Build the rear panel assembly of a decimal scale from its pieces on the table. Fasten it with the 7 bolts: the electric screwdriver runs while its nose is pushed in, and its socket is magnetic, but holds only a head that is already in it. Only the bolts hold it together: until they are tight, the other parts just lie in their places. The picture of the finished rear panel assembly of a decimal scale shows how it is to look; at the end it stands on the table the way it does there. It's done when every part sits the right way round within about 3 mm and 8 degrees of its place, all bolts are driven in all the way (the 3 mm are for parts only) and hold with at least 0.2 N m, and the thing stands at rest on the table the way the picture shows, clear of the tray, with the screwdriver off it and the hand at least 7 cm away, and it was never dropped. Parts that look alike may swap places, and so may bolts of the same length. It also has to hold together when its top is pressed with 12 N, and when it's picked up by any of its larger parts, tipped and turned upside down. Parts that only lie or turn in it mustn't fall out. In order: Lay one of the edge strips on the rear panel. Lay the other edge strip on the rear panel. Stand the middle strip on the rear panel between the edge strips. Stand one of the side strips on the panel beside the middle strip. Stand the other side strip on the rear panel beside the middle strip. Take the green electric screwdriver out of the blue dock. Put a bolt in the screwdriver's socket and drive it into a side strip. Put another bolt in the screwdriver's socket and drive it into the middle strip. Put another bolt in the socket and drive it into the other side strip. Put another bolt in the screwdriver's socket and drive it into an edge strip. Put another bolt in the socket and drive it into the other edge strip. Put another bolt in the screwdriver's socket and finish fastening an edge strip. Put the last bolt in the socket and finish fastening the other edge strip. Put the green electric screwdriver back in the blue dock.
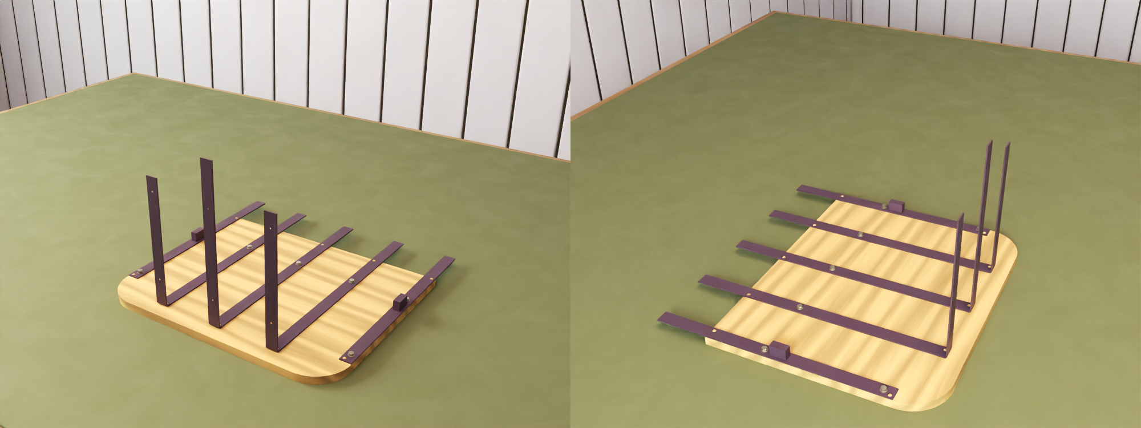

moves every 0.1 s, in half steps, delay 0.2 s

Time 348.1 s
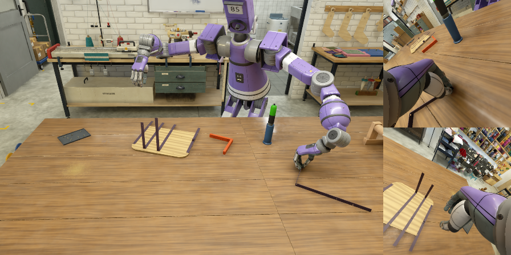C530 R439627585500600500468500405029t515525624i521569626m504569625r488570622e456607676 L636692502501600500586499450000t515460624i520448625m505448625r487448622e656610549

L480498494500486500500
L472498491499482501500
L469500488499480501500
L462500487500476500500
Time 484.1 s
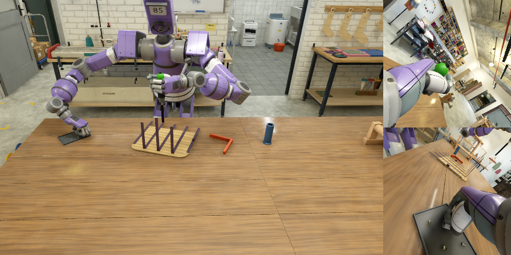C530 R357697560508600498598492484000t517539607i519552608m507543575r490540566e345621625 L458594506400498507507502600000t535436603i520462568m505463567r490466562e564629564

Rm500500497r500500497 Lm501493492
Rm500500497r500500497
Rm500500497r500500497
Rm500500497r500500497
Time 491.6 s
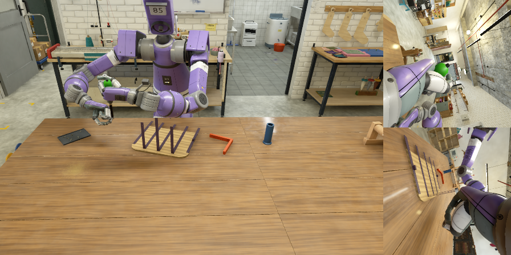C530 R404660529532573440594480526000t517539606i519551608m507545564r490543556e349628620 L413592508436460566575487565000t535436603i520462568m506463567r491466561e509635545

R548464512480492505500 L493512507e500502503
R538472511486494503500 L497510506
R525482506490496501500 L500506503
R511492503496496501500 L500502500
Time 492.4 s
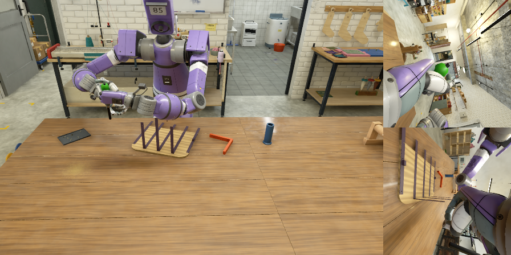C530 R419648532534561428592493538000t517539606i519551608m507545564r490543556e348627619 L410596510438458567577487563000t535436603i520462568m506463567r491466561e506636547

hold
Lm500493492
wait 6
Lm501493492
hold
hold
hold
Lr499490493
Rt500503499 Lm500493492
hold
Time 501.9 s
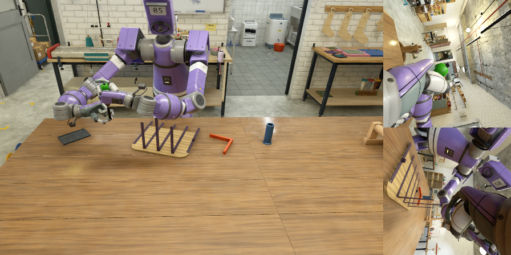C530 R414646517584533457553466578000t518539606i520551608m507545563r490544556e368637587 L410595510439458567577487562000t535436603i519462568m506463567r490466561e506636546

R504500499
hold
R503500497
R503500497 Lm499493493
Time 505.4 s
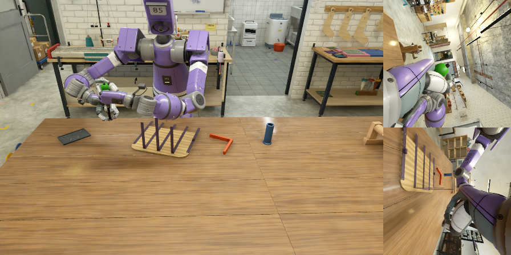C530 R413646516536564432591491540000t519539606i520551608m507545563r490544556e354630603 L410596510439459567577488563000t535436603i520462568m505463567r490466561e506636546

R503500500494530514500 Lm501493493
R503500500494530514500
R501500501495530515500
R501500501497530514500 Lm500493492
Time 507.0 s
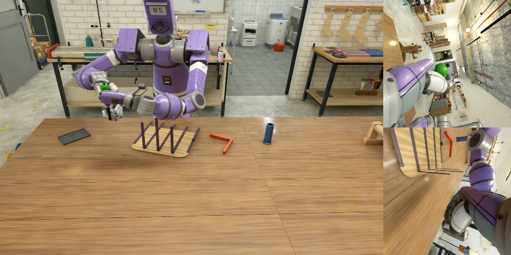C530 R412646516489560421599513496000t519539606i520551608m507545563r490544556e350627609 L410596510439459567577488563000t535436603i520462568m506463567r491466561e506636547

R503500500496520510500 L494500494504480490500
R503500500496526513500 L490502493504474487500
R503500500496528513500 L489502491505472485500
R504500499494530514500 L490502490505470485500
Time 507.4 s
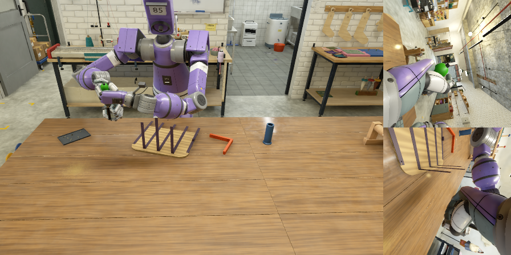C530 R412646516480558421598517488000t519539606i520551608m507545563r490544556e351629608 L409596509432460561571484568000t535436603i520462568m506463567r491466561e509637547

R503500497494530514500 L496502493504478490500e540470484
R501500499494530514500
R503498500496528513500
R501498499497524511500 L497500500
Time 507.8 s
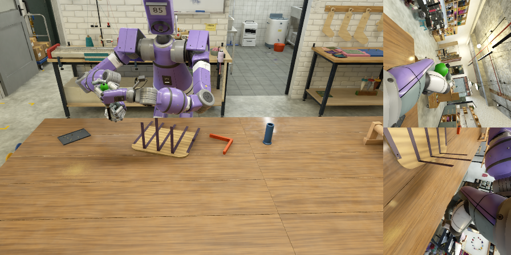C530 R412646515458552426591526467000t518539606i520551608m507545563r490544556e358635603 L406596506418465546555476580000t535436603i520462568m506463567r491466561e518633544

R501498499497516508500
Li501491489
Lm499493491
hold
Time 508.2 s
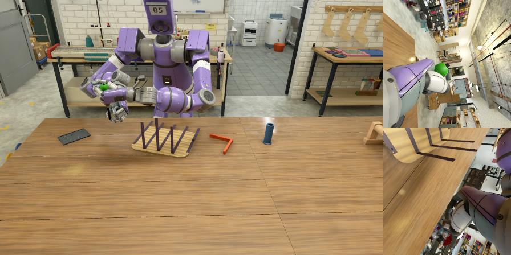C530 R411646516442547433582531452000t519539606i520551608m507545563r490544556e364640597 L406596506418465545554476580000t535436603i520462568m506463567r491466561e518632544

Rt500510494
Lm500493492
Lr499491491
hold
R499500501
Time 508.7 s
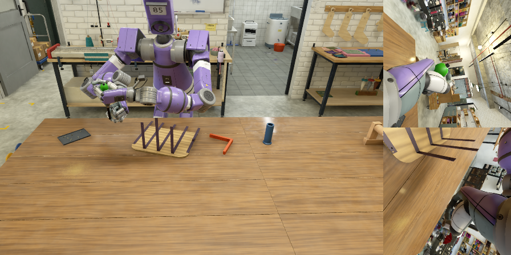C530 R411646516442546433581532451000t518539606i520551608m507545563r490544556e364640597 L406596506418465545554475580000t535436603i520462568m505463567r491466561e518632544

R499502501 Lr499491492
hold
hold
hold
hold
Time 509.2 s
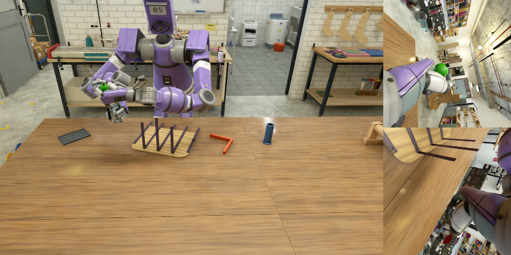C530 R411646516442546433581532451000t518539606i520551608m507545563r490544556e364640597 L406597506418465545554475580000t535436603i520462567m505463567r490466561e518632544

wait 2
Lm501493492
Rt500509494
Rt500507496i501492495
Rt500506497i501494496
Rt499505497
Rt499504498i500495497 Li502491490m500493493
R500502500i499496497
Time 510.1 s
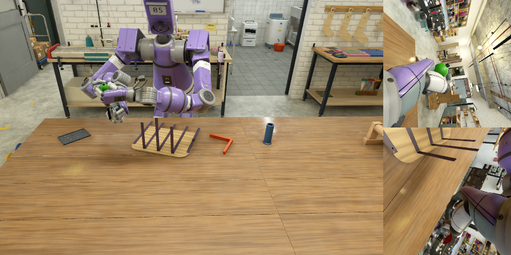C530 R411646516442546433581532451000t518539606i521551608m507545563r490544556e364640597 L406597506418465545554475580000t535436603i520462568m506463567r490466561e518632544

R500504503t500503498r500499501
R499506504m499500501
R499508504i501496497m499500502r500499502
R497512506 Li501491490
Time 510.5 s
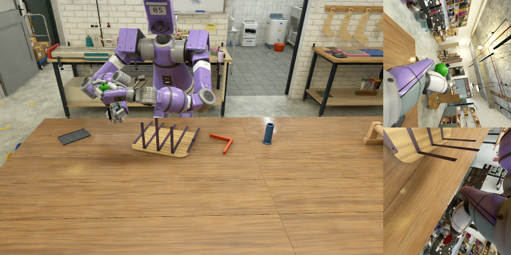C530 R411647516442546433581532451000t517539606i519551608m507545563r490543556e364641598 L406597506418465545554475580000t535436603i520462568m506463567r490466561e518632544

R497514508m500500502r500500502
R498510507t500502499 Lm499493493
R500506503
Rm500500501r500499501 Lr500490493
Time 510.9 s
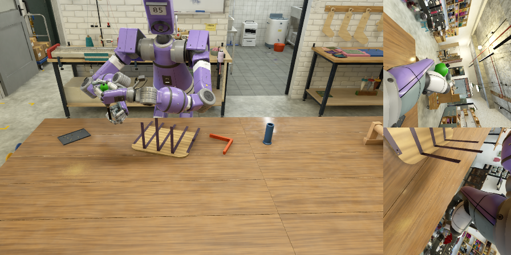C530 R411649517442546433581532451000t517539606i519551608m506544565r490542558e363641600 L406597506418465545554475580000t535436603i520462568m506463567r490466561e518632544

Ri500497498
L500498500499500499500
Ri501497498 Lm500493492
Rm500500501 Lr499491492
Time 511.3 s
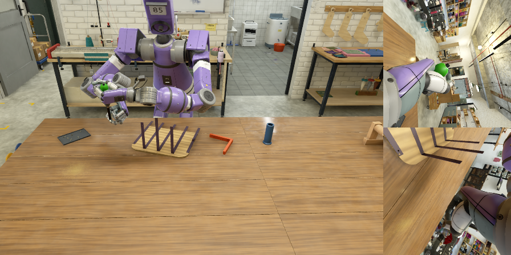C530 R411650518442546433581532451000t517539606i519551608m506544566r490541559e363641601 L406597506418465545554475580000t535436603i520462568m505463567r491466561e518632544

Rt501505497i501495496
Rt501509495i501491494m500500499
Rt502511494i502490493m500500498r500501498
Rm500500497
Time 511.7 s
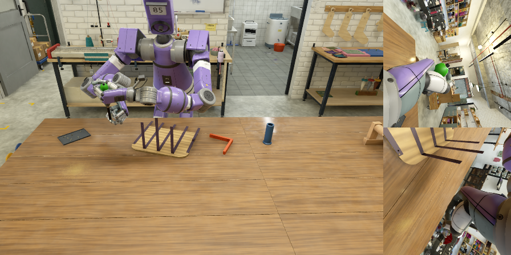C530 R411650518442546433581532451000t517539606i519551608m506544567r490541559e363641601 L406597506418466545554476580000t535436603i520462568m505463567r491466561e518632544

Ri501490493m500501498r500501498
Rm500501498r500501498
Li501491489r499491492
hold
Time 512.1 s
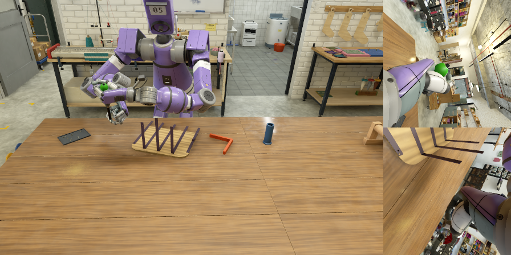C530 R411650517442546433581532451000t517539606i520551608m506545564r490543557e363641601 L406597506418466545554476580000t535436603i520462568m505463567r491466561e518632544

hold
Lm501493492
R500500500500498500500
R500498500500494497500
R499498501502488493500 Lm500493492
R497498503500480489500
R497498503499474487500
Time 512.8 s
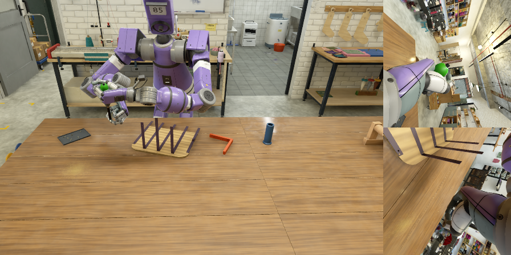C530 R411650517444547432583531453000t517539606i520551608m506545563r490543556e363641601 L406597506418466545554476580000t535436603i520462568m506463567r491466561e518632544

R499498504500472486500
R497498503500468483500
R496498501500466483500
R496498501500468483500
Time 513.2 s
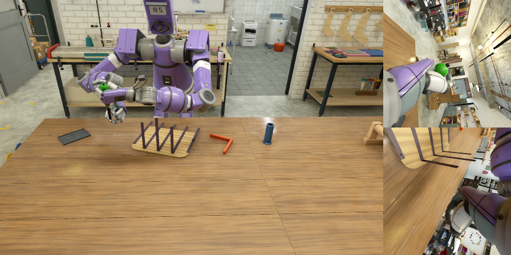C530 R411649518460551424592524468000t517539606i520551608m506545563r490543556e355635608 L406597506418466545554476580000t535436603i520462568m506463567r491466561e518632544

R499498501500468483500
R497498500500466483500
R494496500499468482500 Lm499493492
R493498498499468482500
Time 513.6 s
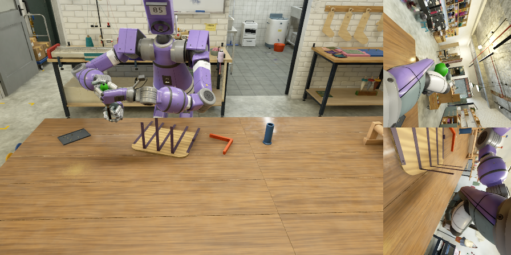C530 R412649518486555417599512491000t517539606i520551608m506545563r490543556e348624614 L406597506418466545554476580000t535436603i520462568m506463567r491466561e518632544

R494500500500468483500
R497498500500468483500
R500498500500468483500 Lm500493492
R500498500499466482500
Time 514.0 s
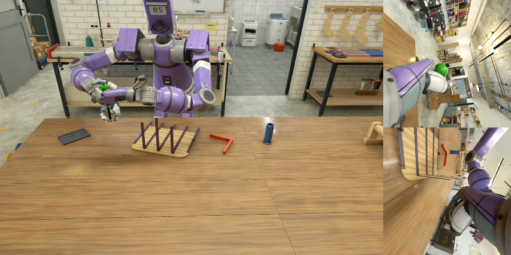C530 R411649518512554417599499514000t517539606i520551608m506545563r490543556e345619616 L406597506418466545554475580000t535436603i520462568m505463567r491466561e518632544

R499498499499466482500e517530475
R499498499500468483500
R500498497500468483500
R499498496499468484500
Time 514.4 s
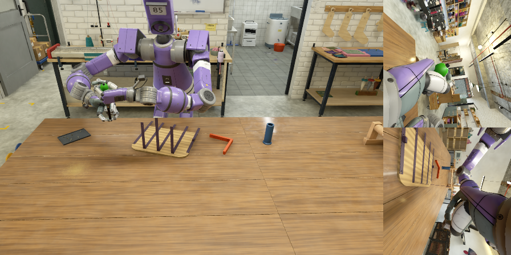C530 R412648518539551423592487538000t517539606i520551608m506545563r490543556e348625613 L406597506418466545554475580000t535436603i520462568m505463567r491466561e518632544

R497500497499468484500
R499500499500468483500
R500502497500468483500
R501502496502470484500 Lm501493492
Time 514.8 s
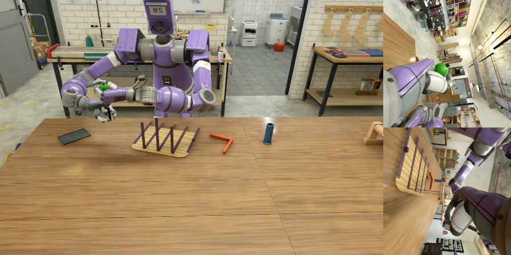C530 R412648518562544435578477558000t517539606i520551608m506545563r490543556e354630604 L406596506418466545554475580000t535436603i520462568m505463567r491466561e518632544

R501500496500472486500
R500498497500478489500
R501496496500484494500
R501494496500492497500
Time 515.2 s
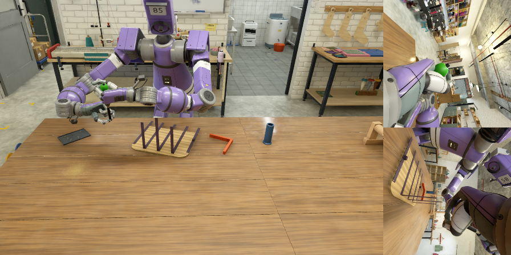C530 R413647518580535451560468574000t517539606i520551608m506545563r490543556e361633593 L406597506418466545554475580000t535436603i520462568m506463567r491466561e518632544

R501494496
R500494497 Lm500493492
R501496499
hold
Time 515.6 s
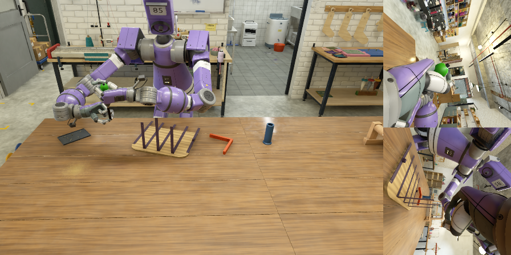C530 R413646517584532457553466578000t517539606i520551608m506545563r490543556e364633588 L406597506418466545554476580000t535436603i520462568m506463567r491466561e518632544

R501498499
R503498497 Lm499493492
R504500499
R504500499 Lr498491492
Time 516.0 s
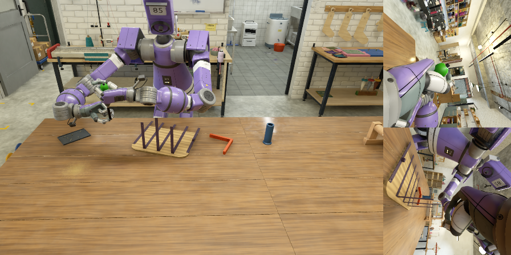C530 R414646517584532457553466578000t517539606i520551608m506545563r490543556e364633588 L406596506418466545554476580000t535436603i520462568m506463567r491466561e518632544

R504500499
hold
R503502500
Lr499491492
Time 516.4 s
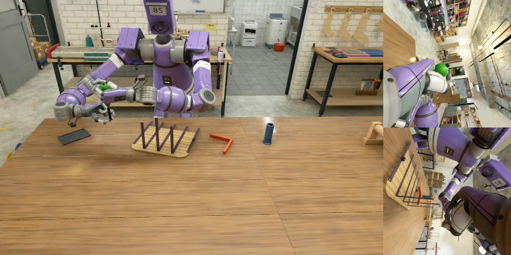C530 R415646516584532457553466578000t518539606i520551608m506545563r490543556e364633588 L406596506418466545554475580000t535436603i520462568m505463567r490466561e518632544

R501500499 Lm500493493
R501500499 Lr500490493
hold
hold
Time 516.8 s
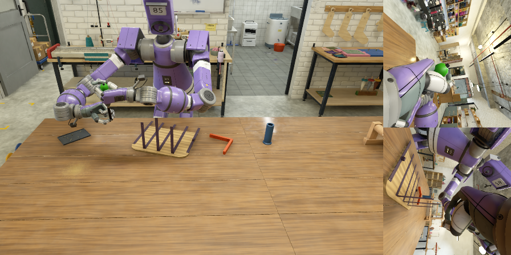C530 R415646516584532457553466578000t518539606i520551608m506545563r490543556e364633587 L406597506417466545554475580000t535436603i520462568m505463567r490466561e518632544

Lm501493492
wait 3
R500498500
R500498500501498501500
R497498500503498506500e494488494
R497498500507496510500
R497496500510494516500 Lm500493493
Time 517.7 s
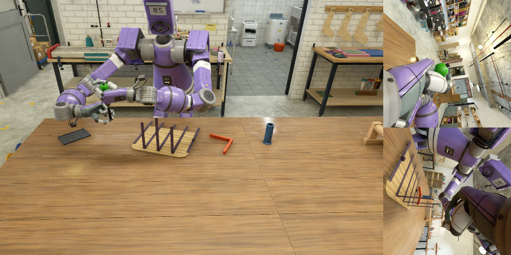C530 R415646516584533457553466578000t518539606i520551608m506545563r490543556e365633587 L406596506417466545554475580000t535436603i520462568m506463567r491466561e518632544

R500496500512494519500
R501496499512494521500 Lr499491492
R499496499511494520500 Lm499493492
R500496500505500514500
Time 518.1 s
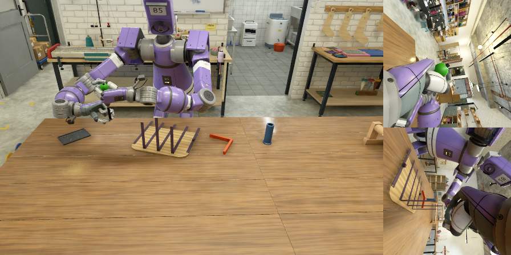C530 R414646516582544463553466578000t518539606i520551608m506545563r490543556e364629585 L406596506418466545554476580000t535436603i520462568m506463567r491466561e518632544

R501496501501508510500
R500498503497516508500 L500502503
R500498503496522510500
R501498501496528513500e465494545
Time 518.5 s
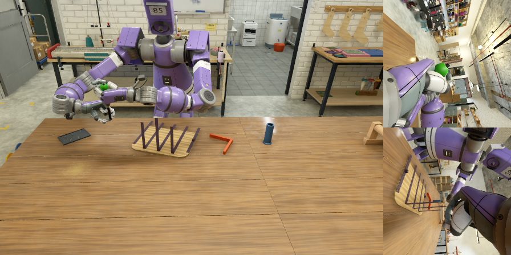C530 R414646516576555465557469576000t518539606i520551608m506545563r490543556e363627584 L406596506418466545554475580000t535436603i520462568m505463567r491466561e518632544

R501498501496530513500
R501498501496530513500
R501498501494530514500
R501498501494530514500 L500500500m500493492
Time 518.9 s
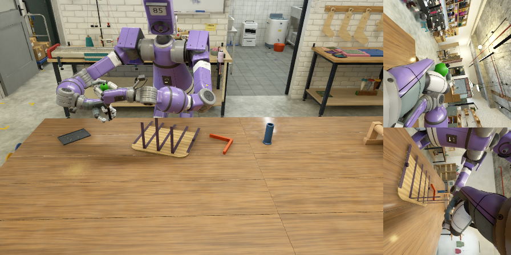C530 R414646516563560450573477564000t518539606i520551608m506545563r490543556e356626593 L406597506418466545554476580000t535436603i520462568m505463567r491466561e518632544

R501498501494530514500
R501498501494530514500
R501498501494528514500e478474529
R501500501494528514500
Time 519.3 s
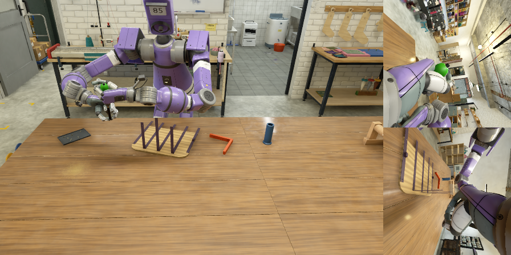C530 R413646516543563436588488547000t518539606i520551608m506545563r490543556e351624602 L406597506418466545554476580000t535436603i520462568m505463567r491466561e518632544

R501500501494530514500 Lm501493492
R501500501494530514500
R501500501494530514500
R503500500496530513500
